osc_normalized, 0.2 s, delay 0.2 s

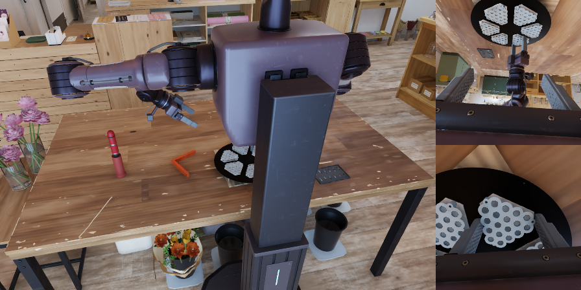R 453 -144 803, 1 -1 -100, -44 -90 0, 76. L 402 176 1043, 0 -77 -64, 100 0 -1, 100. Base. Camera -644 271 1644, 80 -15 -58, -19 -98 -1

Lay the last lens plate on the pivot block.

[0.001, 0.001, -0.003, 0.000, 0.000, 0.000, -0.58, 0.000, 0.000, 0.000, 0.000, 0.000, 0.000, -0.81, 0.000, 0.000, 0.000]
